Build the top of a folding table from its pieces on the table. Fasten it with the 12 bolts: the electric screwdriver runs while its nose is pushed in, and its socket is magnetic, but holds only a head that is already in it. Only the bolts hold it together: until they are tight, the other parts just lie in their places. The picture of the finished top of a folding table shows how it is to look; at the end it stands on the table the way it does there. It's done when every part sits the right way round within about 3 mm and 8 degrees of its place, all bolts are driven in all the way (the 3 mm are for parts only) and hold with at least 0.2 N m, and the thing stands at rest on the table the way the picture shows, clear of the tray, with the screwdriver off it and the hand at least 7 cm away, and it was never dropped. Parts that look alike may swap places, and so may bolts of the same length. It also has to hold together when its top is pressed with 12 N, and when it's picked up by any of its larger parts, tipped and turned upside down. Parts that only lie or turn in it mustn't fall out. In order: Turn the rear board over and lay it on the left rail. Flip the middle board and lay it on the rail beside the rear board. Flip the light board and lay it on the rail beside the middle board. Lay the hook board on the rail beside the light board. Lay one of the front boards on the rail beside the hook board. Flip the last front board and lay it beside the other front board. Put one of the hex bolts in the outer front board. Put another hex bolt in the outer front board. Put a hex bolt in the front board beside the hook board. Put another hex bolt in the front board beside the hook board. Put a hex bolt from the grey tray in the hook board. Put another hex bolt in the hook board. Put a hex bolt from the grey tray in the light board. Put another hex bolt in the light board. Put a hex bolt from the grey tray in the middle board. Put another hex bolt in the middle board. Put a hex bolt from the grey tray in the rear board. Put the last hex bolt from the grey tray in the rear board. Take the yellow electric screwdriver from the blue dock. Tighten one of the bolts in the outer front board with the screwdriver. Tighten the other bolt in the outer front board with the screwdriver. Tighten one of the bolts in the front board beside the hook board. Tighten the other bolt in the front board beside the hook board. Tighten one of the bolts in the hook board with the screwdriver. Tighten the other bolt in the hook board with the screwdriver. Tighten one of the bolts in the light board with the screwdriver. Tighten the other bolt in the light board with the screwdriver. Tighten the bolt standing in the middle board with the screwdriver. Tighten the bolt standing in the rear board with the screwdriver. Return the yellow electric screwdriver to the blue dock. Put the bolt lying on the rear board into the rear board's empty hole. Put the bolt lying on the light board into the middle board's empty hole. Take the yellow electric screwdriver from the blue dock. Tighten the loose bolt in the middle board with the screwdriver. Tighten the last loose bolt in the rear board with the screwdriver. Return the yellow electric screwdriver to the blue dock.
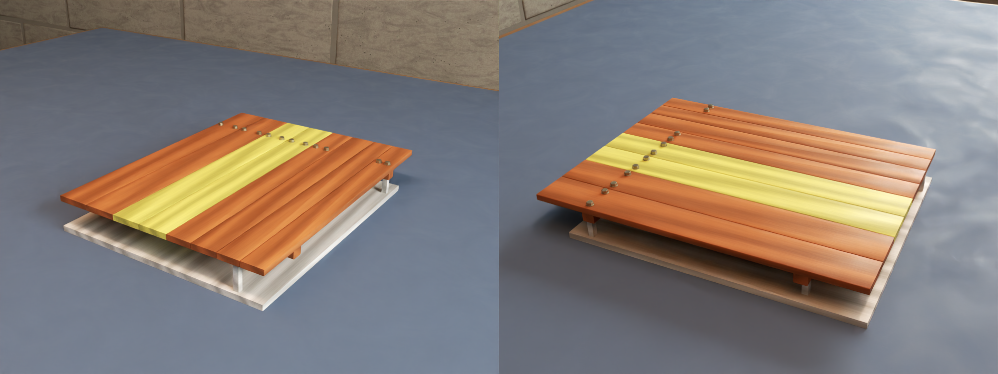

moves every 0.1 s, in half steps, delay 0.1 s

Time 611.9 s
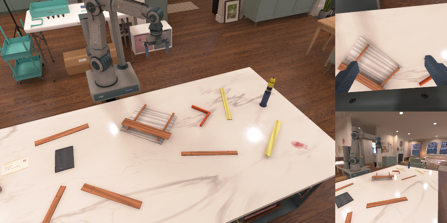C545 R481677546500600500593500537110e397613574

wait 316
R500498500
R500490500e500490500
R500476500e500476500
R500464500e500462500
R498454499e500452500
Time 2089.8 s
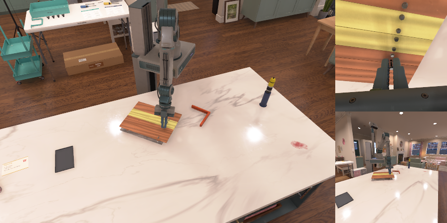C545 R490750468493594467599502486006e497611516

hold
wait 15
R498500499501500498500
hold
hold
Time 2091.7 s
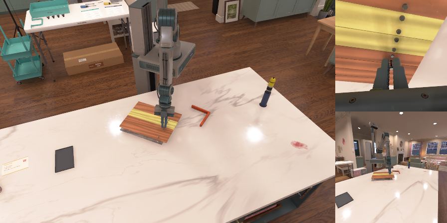C545 R490750468494594467599502486006e496611516

hold
hold
hold
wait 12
R500506500
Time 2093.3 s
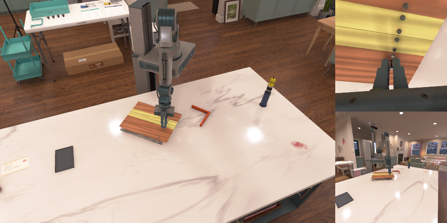C545 R490750468494594467599501486006e495611516

R500510500
R500508500
hold
hold
hold
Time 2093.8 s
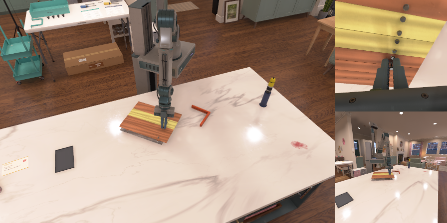C545 R490751468494594467599501486006e495612515

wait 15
R500498500
R500492500
R500490500
hold
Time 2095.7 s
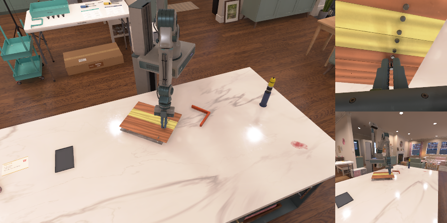C545 R490750468494594467599501486006e495612516

hold
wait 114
R500500500503500499500
R500500500503500497500
R500500500503500497500
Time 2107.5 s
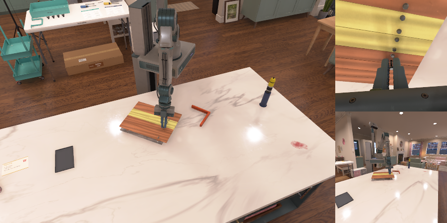C545 R490750468494595468599501486006e495611516

hold
R500500500503500499500
hold
R500500500500500500500
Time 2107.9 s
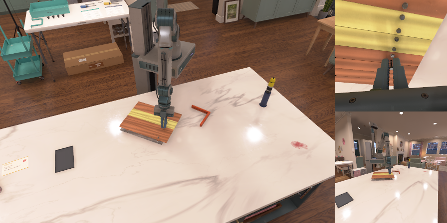C545 R490750468496595470599500486006e495611516

hold
hold
hold
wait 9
R500504500
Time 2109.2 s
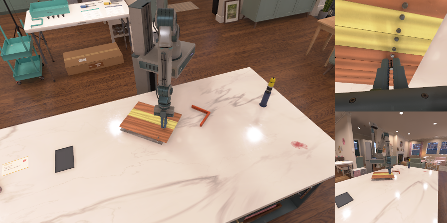C545 R490750468496595470599500486006e495611516

R500508500
R500510500
hold
hold
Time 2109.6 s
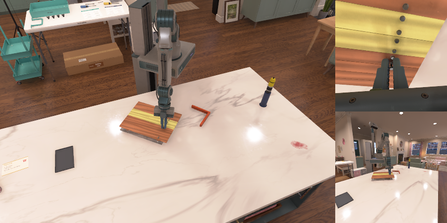C545 R490751468496595470599500486006e494612515

hold
hold
hold
R500502500 B500500500
hold
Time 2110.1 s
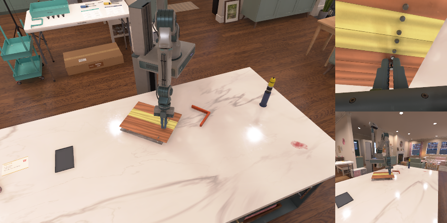C545 R490751468496595470599500486006e494612515

hold
hold
hold
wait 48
R500500500500500500514
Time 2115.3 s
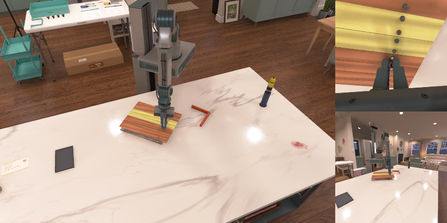C545 R490751468496595470599500486006e494612515

R500500500500500500508
hold
hold
hold
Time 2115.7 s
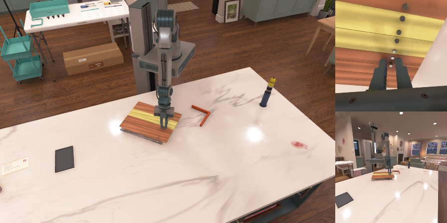C545 R490751468496595470599500486014e494612515

hold
hold
hold
hold
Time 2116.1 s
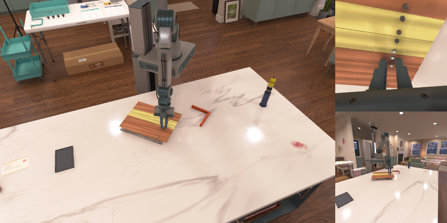C545 R490751468496595470599500486014e494612515

hold
hold
hold
hold
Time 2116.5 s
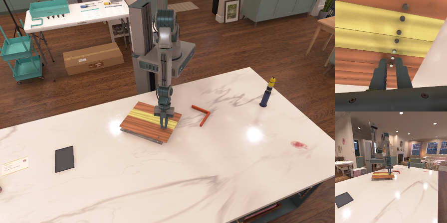C545 R490751468496595470599500486014e494612515

hold
hold
hold
hold
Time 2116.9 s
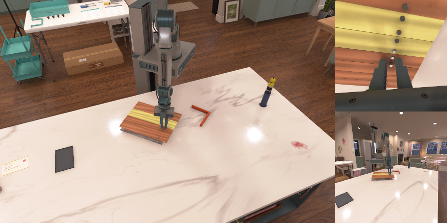C545 R490751468496595470599500486014e494612515

hold
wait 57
R500490500
R502476501
R509454504500498500503
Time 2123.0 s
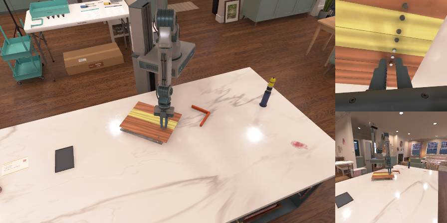C545 R490750468496595470599500486014e494612516

R523434507502496501500
R540422512503494499500
R559418520504490500500
R569418526504488500505
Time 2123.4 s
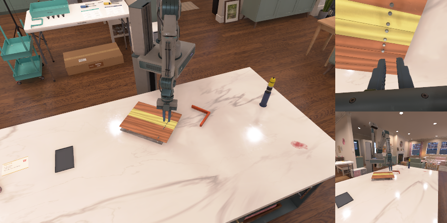C545 R496736470497596471599500489017e500602523

R576422527504488500500
R574424526506488500500
R571424523506486500500
R573422523506486500506
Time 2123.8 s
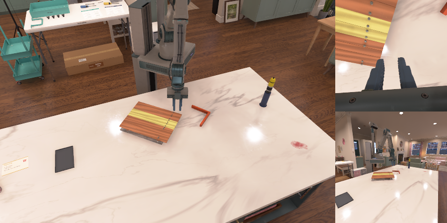C545 R511719476499597474600500499022e512590537

R574426526504488500500
R581432529504488500500
R586442533506486500500
R592452534506486500505
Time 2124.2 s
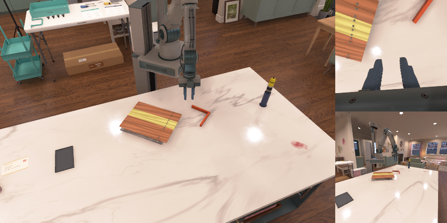C545 R527704482502597477600500508028e519582551

R598464534506486500500
R600476535506486500500
R602488536506486500500
R601494537504488500505
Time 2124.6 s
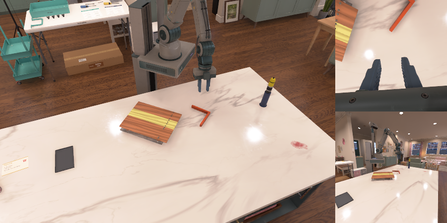C545 R547697489503598482598500518033e525580560

R603500538504488502500
R605502539506488502500
R607500540506488500500
R606498541504486500506
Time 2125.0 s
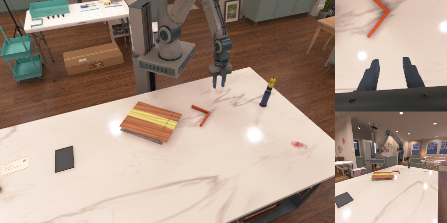C545 R569697497503599486596501527038e533581563

R605498545504486502500
R604498543506488502500
R602500536506488500500
R601500533504488500505
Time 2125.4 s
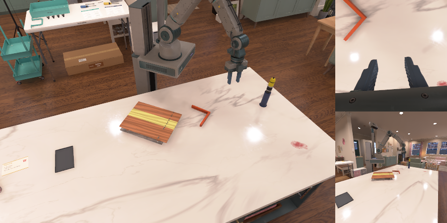C545 R591697506503599490593501536044e542585565

R602500536504486502500
R603500538504486502500
R602502535504488502500
R600504535506488502505
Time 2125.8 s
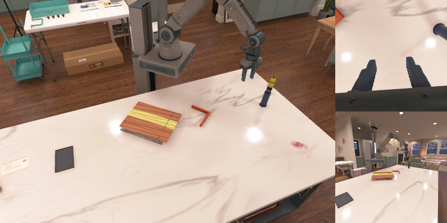C545 R612697513503600493590500544049e552591566

R601506537506488502500
R603508538504488502500
R604506541504486502500
R603506538504486502506
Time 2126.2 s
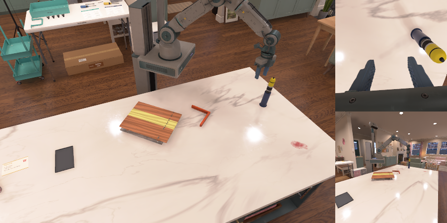C545 R634698521501600496585501552054e564601566

R598510536504488500500
R581510529504490500500
R561504521502492501500
R536500513
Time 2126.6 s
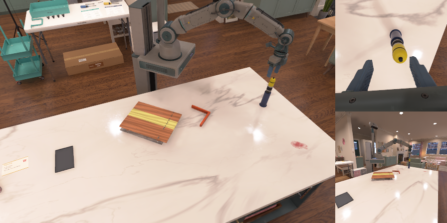C545 R653699528500600500581500559060e575615565

R515500506
hold
hold
hold
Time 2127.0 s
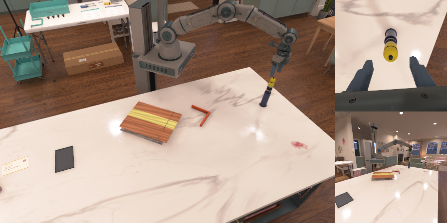C545 R656699529500600499580500560060e578620566

hold
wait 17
R501512498502500501500
R500526496502500501493
R500546494
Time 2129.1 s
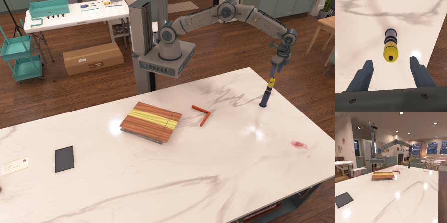C545 R656701529500600500580500560058e578620565

R502558496500500500496
R503568499
R503570499
R500562500
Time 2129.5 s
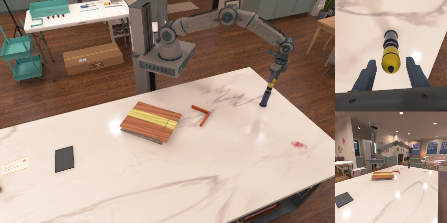C545 R656713528500600500580500560049e581626564

R500550500500500500497
R499538502
R500530500
R498518499
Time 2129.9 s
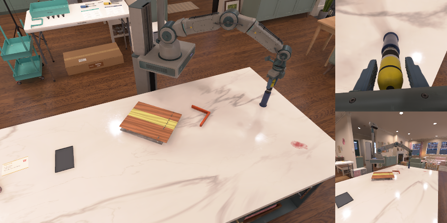C545 R656723528499600500580500560046e583631563

hold
hold
hold
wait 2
R499500502501500498460
